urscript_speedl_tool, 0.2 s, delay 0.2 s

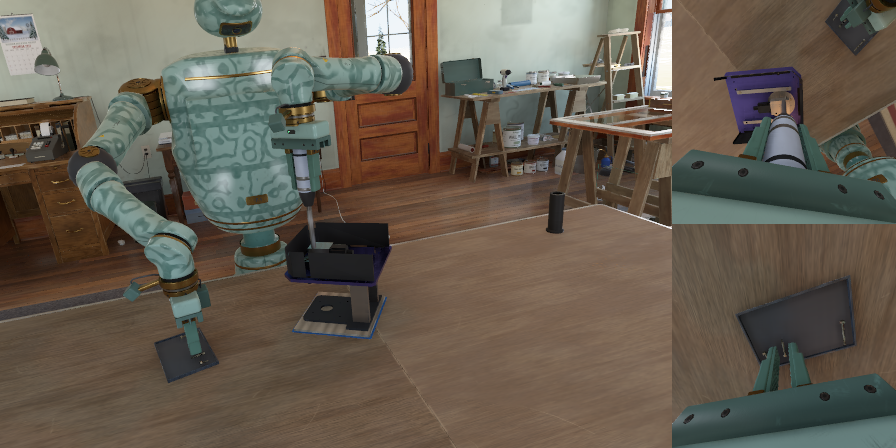R -323 506 783, 0 100 0, -42 0 91, 15. L -82 238 908, 0 100 -1, -83 1 56, 36. Base. Camera 537, -3 34 94, 100 9 0

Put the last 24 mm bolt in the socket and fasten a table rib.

speedl(in_tool([0.000, 0.000, 0.000, 0.00, 0.00, 0.00]), a=5) # right
rq_move(221) # right
speedl(in_tool([0.005, -0.003, -0.082, 0.00, 0.00, 0.00]), a=5) # left
rq_move(194) # left
set_base([0.000, 0.000, 0.00])
